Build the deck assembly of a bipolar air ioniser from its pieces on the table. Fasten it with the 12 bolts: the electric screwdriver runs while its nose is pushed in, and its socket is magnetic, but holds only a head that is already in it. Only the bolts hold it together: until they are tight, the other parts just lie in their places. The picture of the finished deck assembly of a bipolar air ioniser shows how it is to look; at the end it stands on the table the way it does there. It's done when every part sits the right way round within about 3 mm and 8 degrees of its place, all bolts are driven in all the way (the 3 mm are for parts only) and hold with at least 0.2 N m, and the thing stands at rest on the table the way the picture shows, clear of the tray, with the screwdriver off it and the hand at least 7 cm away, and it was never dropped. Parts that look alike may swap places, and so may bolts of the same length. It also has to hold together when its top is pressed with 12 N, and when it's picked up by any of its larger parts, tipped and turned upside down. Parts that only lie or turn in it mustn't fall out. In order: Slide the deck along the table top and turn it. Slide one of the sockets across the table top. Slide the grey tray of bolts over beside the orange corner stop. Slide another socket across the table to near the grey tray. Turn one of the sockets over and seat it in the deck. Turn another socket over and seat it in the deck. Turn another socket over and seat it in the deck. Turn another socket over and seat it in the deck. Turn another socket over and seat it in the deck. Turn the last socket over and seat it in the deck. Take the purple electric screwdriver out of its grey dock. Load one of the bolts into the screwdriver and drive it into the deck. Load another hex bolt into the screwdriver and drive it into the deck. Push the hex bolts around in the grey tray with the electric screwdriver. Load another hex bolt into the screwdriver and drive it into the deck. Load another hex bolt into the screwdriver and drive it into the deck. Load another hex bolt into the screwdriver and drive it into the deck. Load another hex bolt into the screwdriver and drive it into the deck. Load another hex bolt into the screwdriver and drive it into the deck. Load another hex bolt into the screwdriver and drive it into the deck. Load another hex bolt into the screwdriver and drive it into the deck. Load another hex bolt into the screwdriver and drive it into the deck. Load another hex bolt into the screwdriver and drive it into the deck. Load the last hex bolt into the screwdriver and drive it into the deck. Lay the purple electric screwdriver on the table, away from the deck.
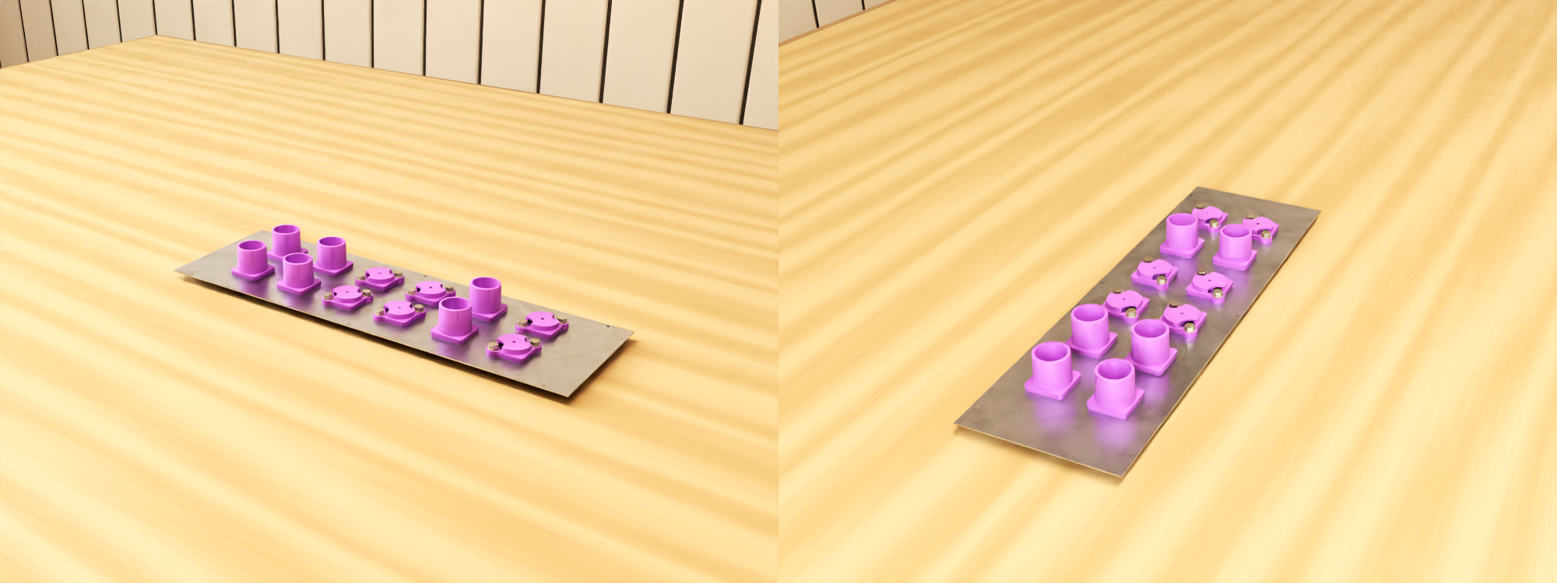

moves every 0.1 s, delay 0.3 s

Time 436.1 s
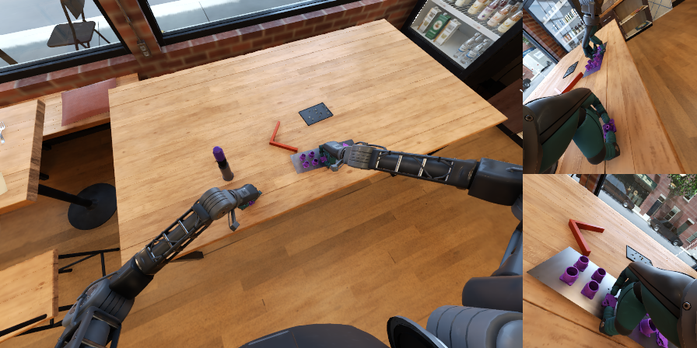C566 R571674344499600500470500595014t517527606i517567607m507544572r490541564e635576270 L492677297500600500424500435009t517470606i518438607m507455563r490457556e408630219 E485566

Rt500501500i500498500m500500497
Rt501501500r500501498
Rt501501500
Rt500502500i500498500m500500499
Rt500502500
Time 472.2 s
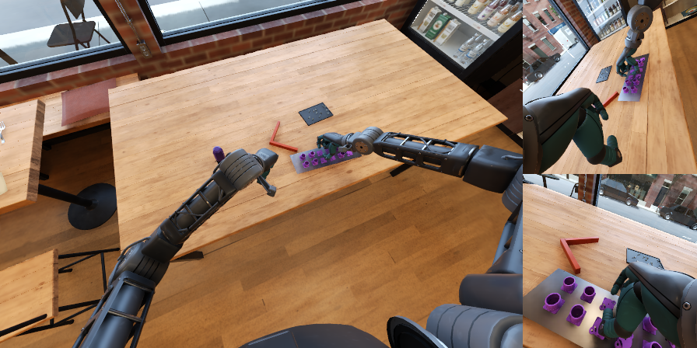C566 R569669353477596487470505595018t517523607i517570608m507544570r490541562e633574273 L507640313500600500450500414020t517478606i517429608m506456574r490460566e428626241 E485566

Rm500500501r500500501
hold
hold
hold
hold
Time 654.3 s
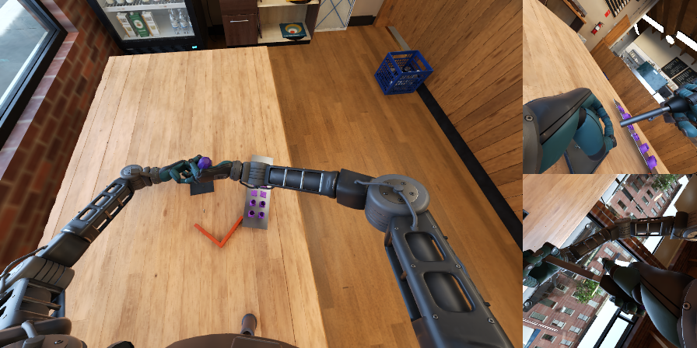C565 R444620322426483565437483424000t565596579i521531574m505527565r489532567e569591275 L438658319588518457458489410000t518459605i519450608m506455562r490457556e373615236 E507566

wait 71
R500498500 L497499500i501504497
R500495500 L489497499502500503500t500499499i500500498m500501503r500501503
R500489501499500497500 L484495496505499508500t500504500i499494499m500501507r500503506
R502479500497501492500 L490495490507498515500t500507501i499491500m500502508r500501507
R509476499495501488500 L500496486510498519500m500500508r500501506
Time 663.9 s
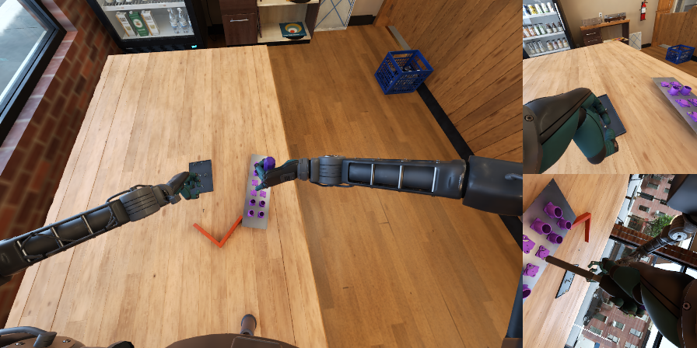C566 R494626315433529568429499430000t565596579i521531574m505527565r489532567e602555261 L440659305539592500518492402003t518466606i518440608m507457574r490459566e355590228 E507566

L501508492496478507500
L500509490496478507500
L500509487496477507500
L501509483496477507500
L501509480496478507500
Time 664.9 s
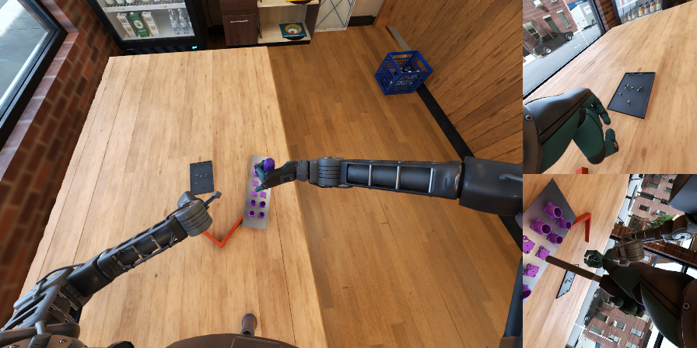C565 R496627317433529568429499430000t565596579i521531574m505527565r489532567e605556264 L442669294510599510587497451003t518466606i518440608m507457574r490459566e382627229 E507566

L514499501502499498500e543535461
L504502494499496501500e566543433
L491506487497493504500e557528441
L490505489498494504500e531511469
L494502496500496503500
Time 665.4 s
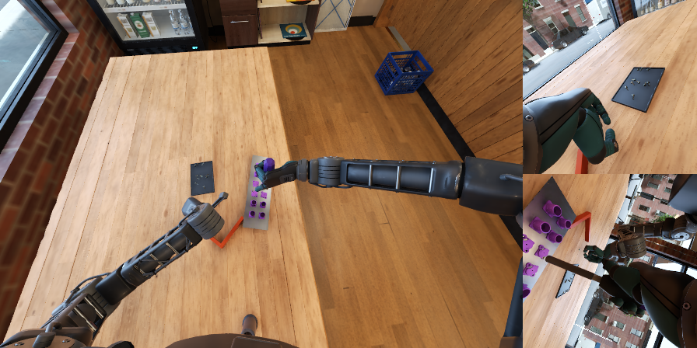C566 R496626317432529567429499429000t565596579i521531574m505527565r489532567e605556264 L444669291507599510592497460003t518466606i518440608m507457574r490459566e400640214 E507566

L498500499500497502500
hold
hold
L500500500
hold
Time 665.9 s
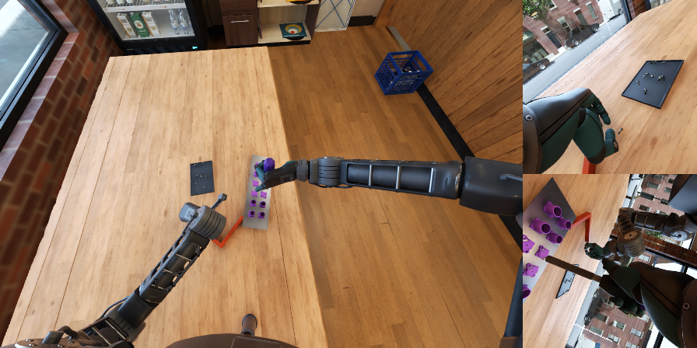C566 R495626317432529567429499429000t565596579i521531574m505527565r489532567e605556264 L442670287502600508594500467003t518466606i518440608m507457574r490459566e408643206 E507566

hold
hold
hold
hold
hold
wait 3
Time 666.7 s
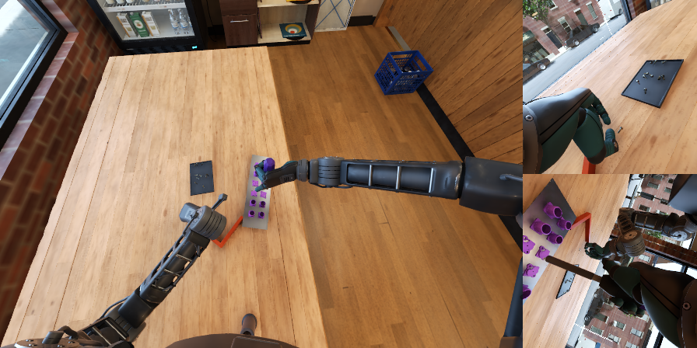C565 R496627317433529568429499430000t565596579i521531574m505527565r489532567e605556264 L442671287502600508594501466003t518466606i518440608m507457574r490459566e408643206 E507566

L500501501e506502497
L501502503500499500500
L503504503e512503496
R500499500 L502504504500499500500e514503495
L502504503
L501504503500499500500e511502496
L501504503500499500500e513502494
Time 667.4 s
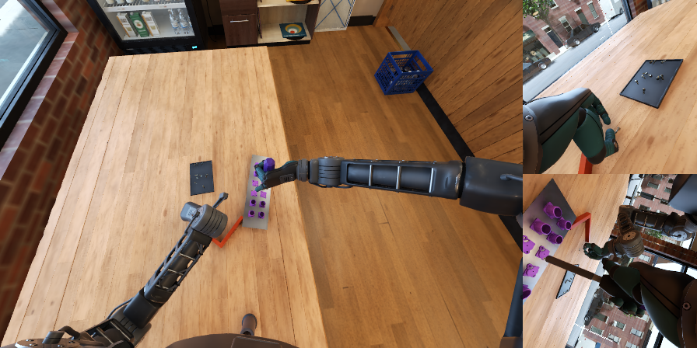C565 R496627317433529568429499430000t565596579i521531574m505527565r489532567e605556264 L443672289502600508595500467003t518466606i518440608m507457574r490459566e413645205 E507566

L502505501500499500500e512502494
L501504500
L500504501
L499504501
hold
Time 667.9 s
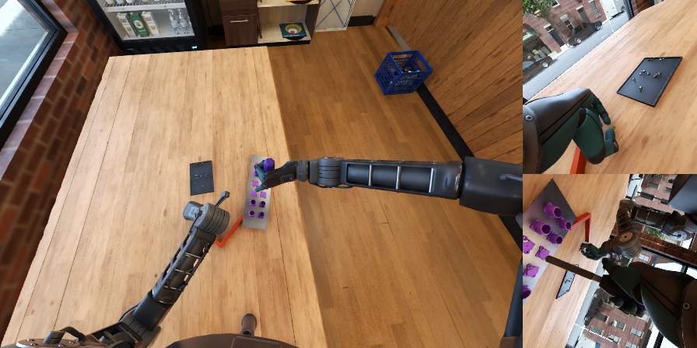C565 R496627317433529568429499430000t565596579i521531574m505527565r489532567e605556264 L443674289502600508595500469003t518466606i518440608m507457574r490459566e418646203 E507566

L500502500
L500502500
hold
L500502500
hold
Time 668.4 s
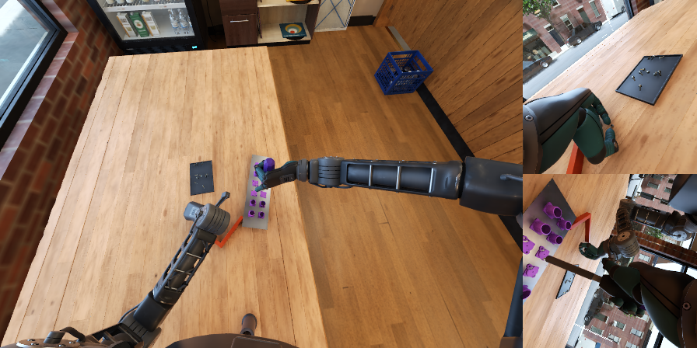C565 R496627317433529568429499430000t565596579i521531574m505527565r489532567e605556264 L443676290502600508595500469003t518466606i518440608m507457574r490459566e418645202 E507566

L500500500
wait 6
Lt500500501i499499501
L499501501
Lt500495500i500505500
hold
Li501505500
Li501505500
hold
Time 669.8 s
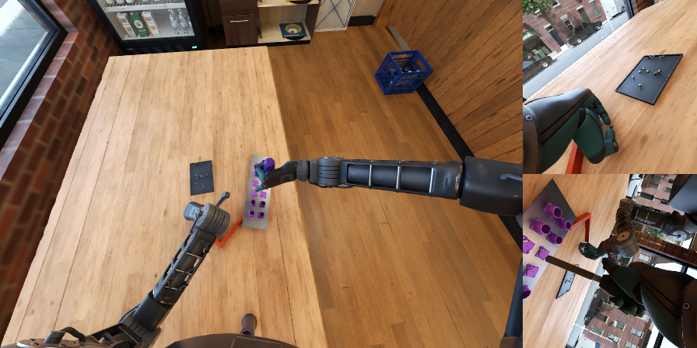C565 R496627317433529568429499430000t565596579i521531574m505527565r489532567e605556264 L443676290502600508595500469000t518463606i518442608m507457574r490459566e418645202 E507566

Lt500498500i500503500
Lt500501500i500501500
Lt500498498i500502498m500500499r500500499
Lt501496497i501504497m500500497r500500497
hold
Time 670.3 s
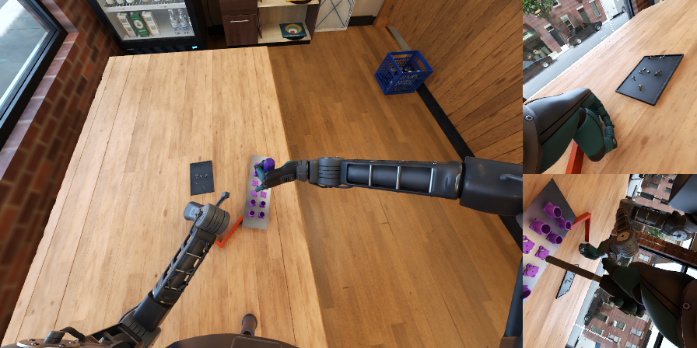C565 R496627317433529568429499430000t565596579i521531574m505527565r489532567e605556264 L443676290502600509595501469000t518461606i519447608m507457574r490459566e418645202 E507566

Lm500500497r500500497
Li500504498m500500497r500500497
Lm500500497
L500501500m500500497r500500497
Lm500500497
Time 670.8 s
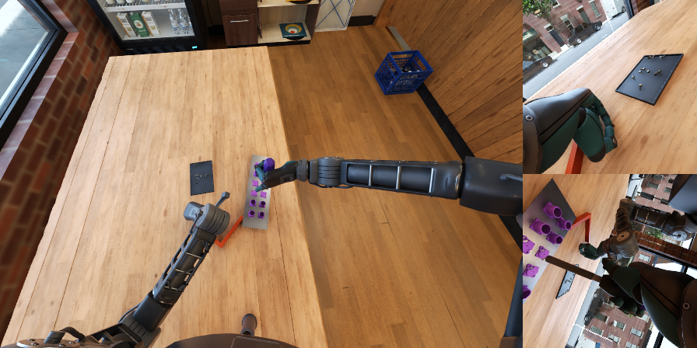C565 R496627317433529568429499430000t565596579i521531574m505527565r489532567e605556264 L443676290502600508595500469000t518461606i520448607m507457570r490459562e418645202 E507566

Lm500500497r500499497
Lm500500497
L500499500r500499498
L500489501500502499500m500499498r500499499
L499478503501506498500
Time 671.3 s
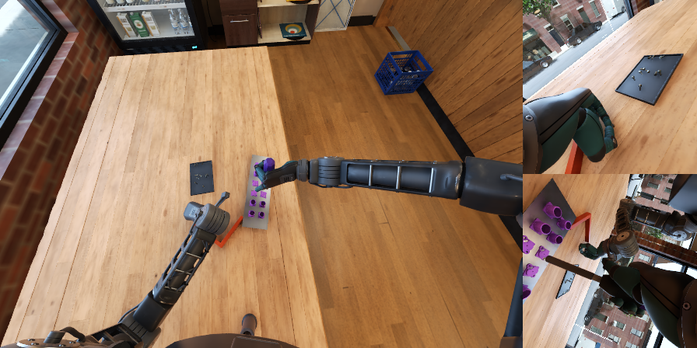C565 R496627317433529568429499430000t565596579i521531574m505527565r489532567e605556264 L443676290502600509595500469000t518461606i519448607m507456565r490459558e418645202 E507566

L498480505501514496500i501504498r500499499e493497493
L497489507502521495500e489495485
L497495507502523494500
L497496507503524493500
L497495508503525493500
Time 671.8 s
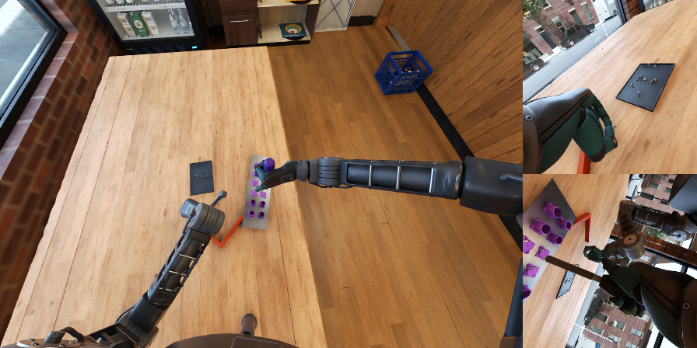C565 R496627317433529568429499430000t565596579i521531574m505527565r489532567e605556264 L442669292509599509587496451000t518461605i519448607m507455563r490457556e415644199 E507566

L497496508503525493500
L498497508503524493500e465482497
L498497507502524493500
L497496508502524493500
L497496508503524493500
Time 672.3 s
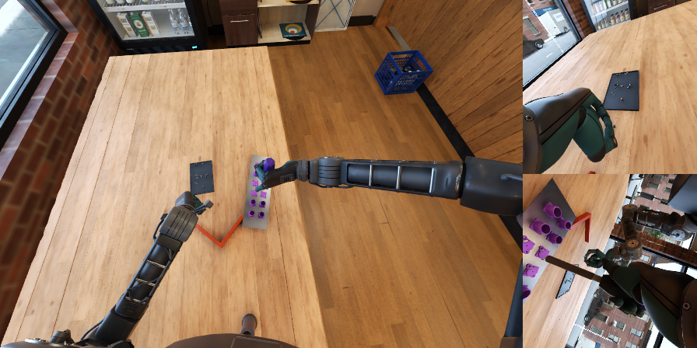C565 R496626317433529568429499430000t565596579i521531574m505527565r489532567e605556263 L442667295524597506559490420000t518461605i520448607m507455563r490457555e398637196 E507566

L498496508503524493500t500496498
L498497508502524493500
L498497508502525493500
L498497509503524493500
L497496510503523491500
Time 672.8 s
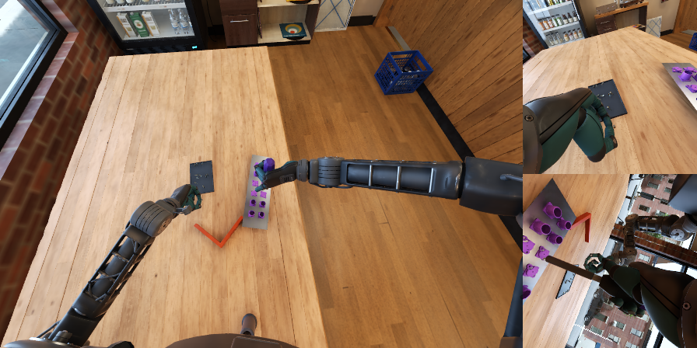C565 R496627317433529568429499430000t565596579i521531574m505527565r489532567e605556264 L441665299536593496516489402000t518461605i520448607m507455563r490457555e380626199 E507566

R499498500500500500500 L497496511502523489500
R488491501501499504500 L496496514503519485500
R474483502503499509500 L496496516503515481500
R462481503505498512500 L496496516502509478500
R456484504506498514500 L496496517501502476500t500495498i501504497
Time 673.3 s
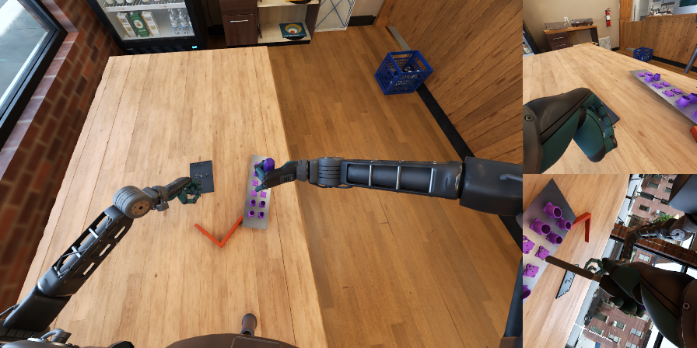C565 R494625317432527568429498429000t565596579i521531574m505527565r489532567e605557264 L440662305549585481468497405000t518461605i520448607m507455563r490457555e369615210 E507566

R452489504506498514500 L496497516499496475500
R451494504505498513500 L496498515498491476500
R450499504505499513500 L495499514497489477500t500496498i500505497
R451502504505499512500 L496500513497489478500
R454504503504499510500 L497499512497489479500
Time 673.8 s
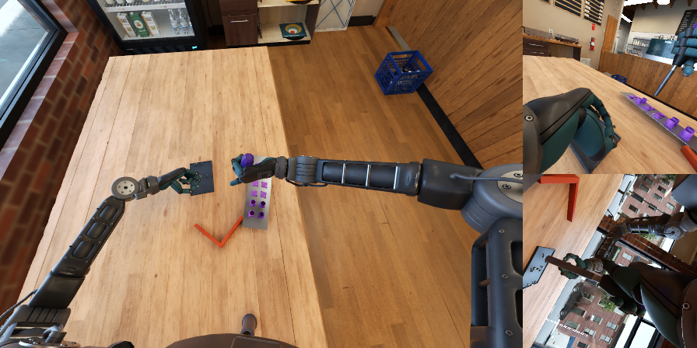C566 R472617319425504566434490426000t565596579i521531574m505527565r489532567e592573272 L439659313577561481468512406000t518460605i520448607m507455563r490457555e379626211 E507566

R459505503504499508500e461528504 L498499511498490481500
R469507503 L498500507499494488500
R479508503500500501500 L500500503499498495500
R489505503 L500500501
hold
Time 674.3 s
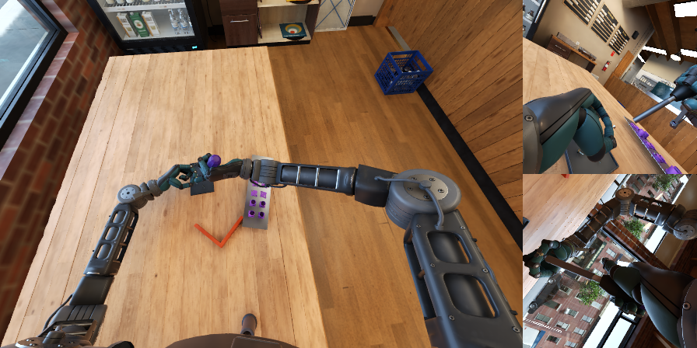C565 R448618321425485565437483424000t565596579i521531574m505527565r489532567e572589275 L438658320596526495491515402000t517460606i519448607m507455563r490457555e392636211 E507566

R500500500
hold
hold
R500499500500500500500
hold
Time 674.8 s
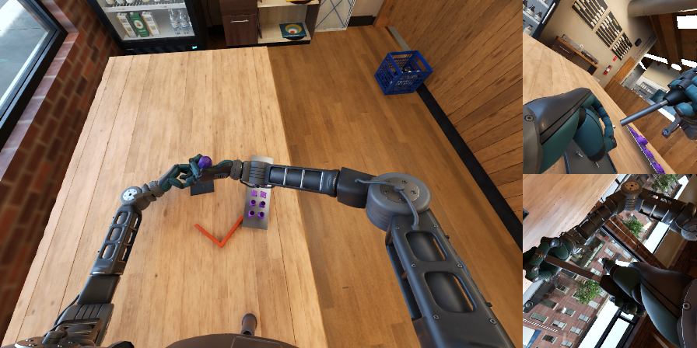C565 R444620322425484565437483424000t565596579i521531574m505527565r489532567e569590275 L438658320597524496492515401000t517460606i519448607m507455563r490457555e392636211 E507566

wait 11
Lt501496499
hold
hold
Lt501496498
hold
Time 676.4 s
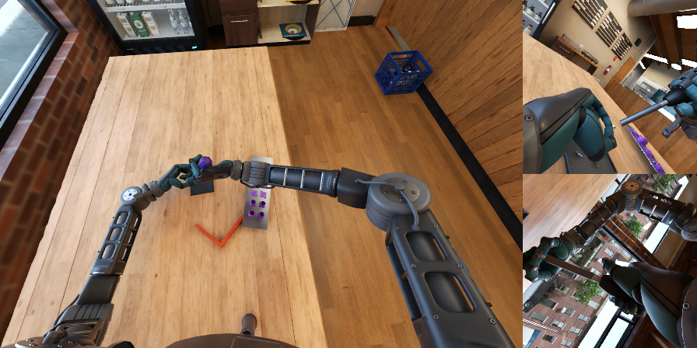C565 R444620322425484565438483424000t565596579i521531574m505527565r489532567e569591275 L438658320597524496492515401000t517460606i519448608m507455563r490457555e392636211 E507566

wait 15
R498502501 L500500500501498499500
R496505501 L500500500502495496500
R496506500 L500500499502494495500
hold
hold
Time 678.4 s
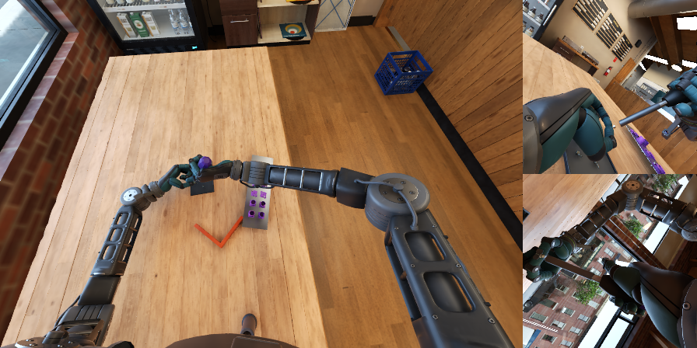C566 R443621322425484564438483423000t565596579i521531574m505527565r489532567e567591276 L438658320598522500497516401000t517460606i519448608m507455563r490457555e394637209 E507566

hold
hold
hold
hold
hold
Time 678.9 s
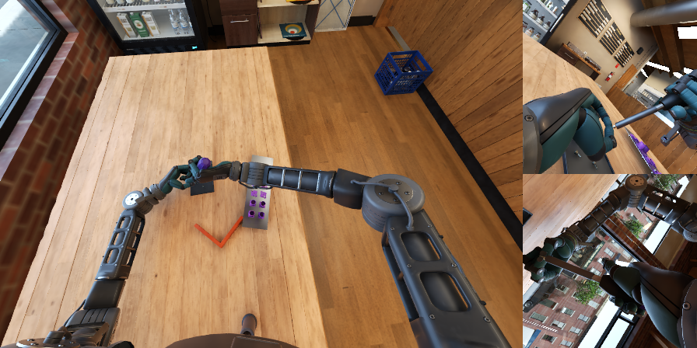C566 R442622322425484564438483423000t565596579i521531574m505527565r489532567e567591276 L438658320598520503500517401000t517460606i519448608m507455563r490457555e396638207 E507566

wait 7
R499500500 L500500500500501500500
R499501501
R499501501
hold
R500500500
R499500500
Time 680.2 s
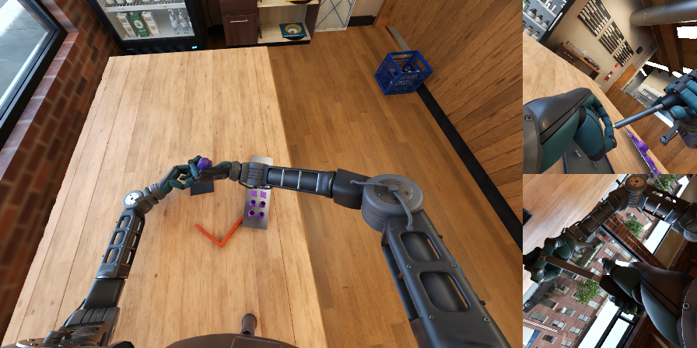C565 R443623322425484565438483424000t565596579i521531574m505527565r489532567e567592275 L438658320598520502498517401000t517460606i519448608m507455563r490457555e395638208 E507566

hold
hold
L500500500501499500500
R500500500 L500500500502496500500
L500500500502495499500
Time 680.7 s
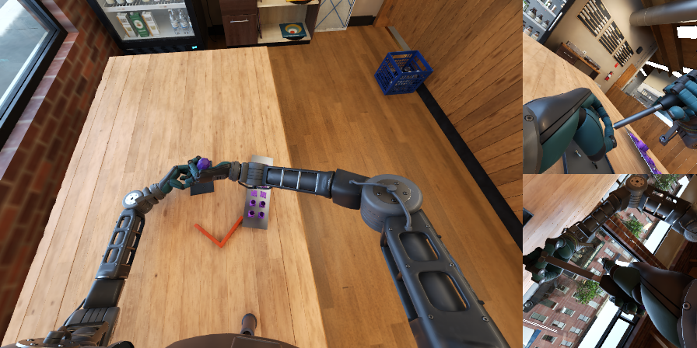C565 R442623322425484565438483424000t565596579i521531574m505527565r489532567e566592275 L438658320598520502498517401000t518460606i519448608m507455563r490457555e395638208 E507566

R501500500 L500500499502495499500
L500500500
R499499501r500502495 L500500501499501500500
L500499501498504501500
L499499501498505501500
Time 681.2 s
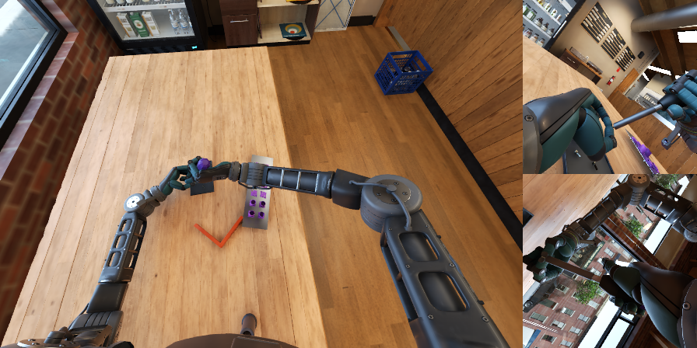C565 R443623322425484565438483424000t565596579i521531574m505527565r489532567e566592275 L438658320598519509505520402000t518460606i519448608m507455563r490457555e399639205 E507566

R500500499 L500500501498505501500
L501500501497505501500
R501500499 L501500501497505501500
R501500500 L500499501498506501500
R500500501 L499500501498504501500t501496498
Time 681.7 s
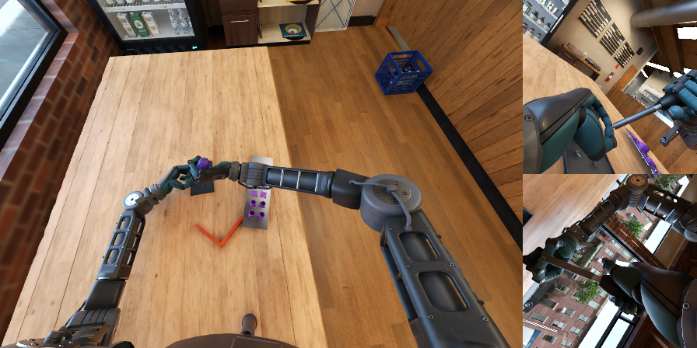C566 R442623322425484564438483423000t565596579i521531574m505527565r489532567e566592276 L438658320598520502498517401000t518460606i519448608m507455563r490457555e395637208 E507566

R499500501i501500494
L500500500
R500499500
R501498501r500502495
R501497501
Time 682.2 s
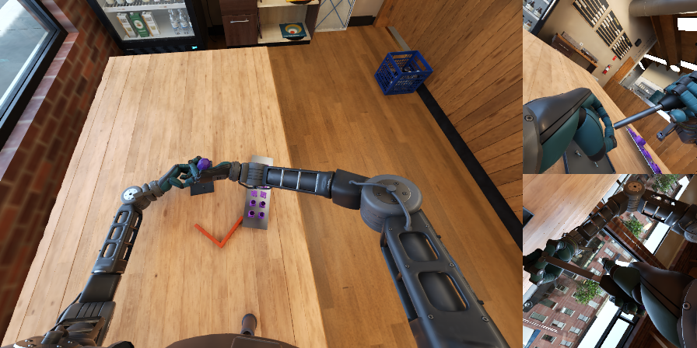C566 R442623322425483564438483423000t565596579i521531574m505527565r489532567e566592276 L438658320598522495492513401000t518461606i519448608m507455563r490457555e393636211 E507566

R502496500
R502494500
R502493500 Lt500496498
R502493499 Lt500496498i501505497
R502495499 Lt500495498i501504498
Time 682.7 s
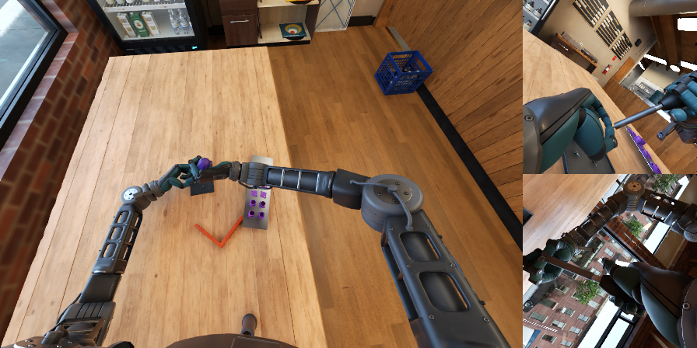C565 R443622322426484565437483424000t565596579i521530574m505527565r489532567e567591275 L439658320597522494491513401000t518461606i519448608m507455563r490457555e393637212 E507566

R501497500
hold
hold
L500500500t500495497
Li500505497
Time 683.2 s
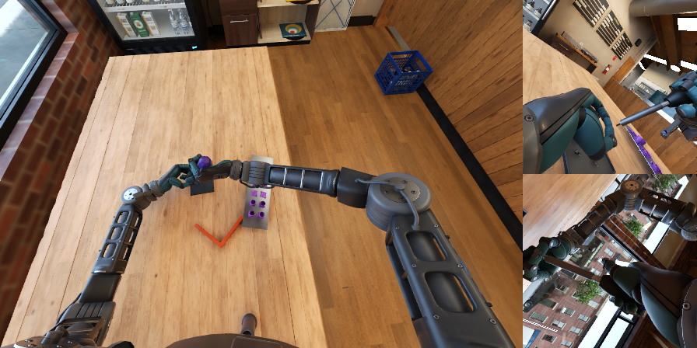C565 R444620322425484565438483424000t565596579i521530574m505527565r489532567e569590275 L438658320597522494491513401000t518459606i520450607m507455563r490457555e393637212 E507566

hold
hold
hold
hold
hold
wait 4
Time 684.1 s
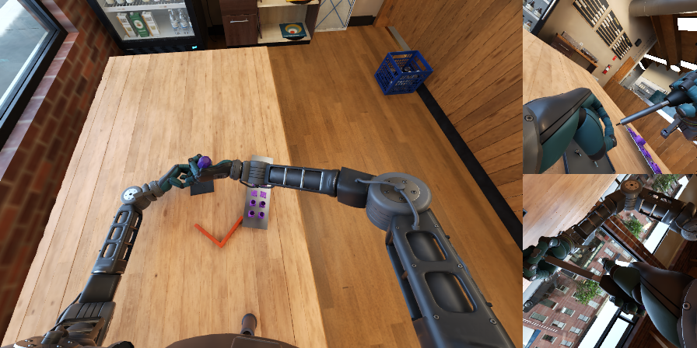C565 R444620322425484565438483424000t565596579i521530574m505527565r489532567e569590275 L438658320597522494491513401000t518459606i519450607m507455563r490457555e393637212 E507566

hold
R501499500499500499500 L500500500500501500500
R509498499498500495500 L498499501502504503500t500498498i500502499m500500502r500501502
R518498498496501491500 L498499503504506507500t500503499i500496500m500500504r500502506
R525500498494502487500 L506499503507510512500t500506501i499491501m499501509r500501507
R528504497494502485500 L516498502509514516500t500507501i499491501m499501506r500500507
R530505496493502484500 L521498501509515517500r500501505
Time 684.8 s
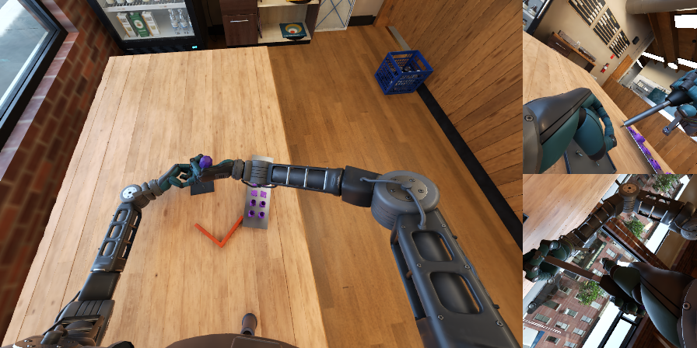C565 R448619321425490566436485425000t565596579i521530574m505527565r489532567e574586276 L438658321596527490486516402000t518460606i519449607m507456565r490458558e391636214 E507566

R531505496493502484500 L523499501509515518500m500500502
R535507496493502485500 L524499501510515518500m500500502
R539511495494502486500 L525499501510515518500m500500502
R542514492495501490500 L525499501510515517500m500500502
R542516490497500494500e525489487 L525499501509515517500
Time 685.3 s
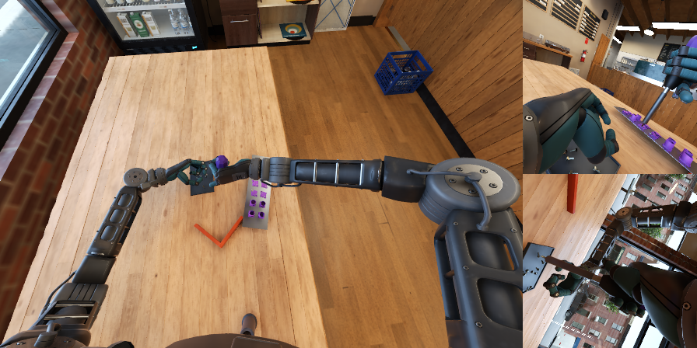C565 R465624319429519568430495429000t565596579i521530574m505527565r489532567e588570274 L448659320577558474454522414003t518467606i518440608m506457572r490460566e386631225 E507566

R537518492 L524499500509515518500t500499500e497490527
R529519494 L525499499510516518500
R515517497 L524499501510515517500
R505519499499500499500 L525501500510515517500
R500510499 L525499499510515517500
